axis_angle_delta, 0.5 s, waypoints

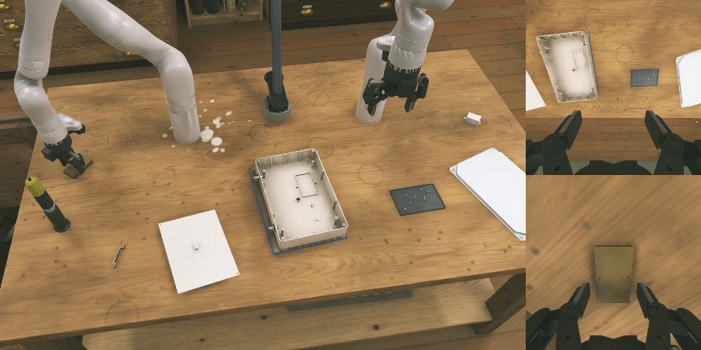R 173 -705 32, -1 1 -100, 63 78 0, 66. L 411 207 383, 0 0 -100, 0 100 0, 85. Camera 1148 -214 1131, -61 8 -79, 14 99 0

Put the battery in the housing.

right position: 0.0 -0.1 0.0; rotation: -0.97 -0.22 0.04 0.1; gripper: 2.6
left position: 0.0 0.0 0.0
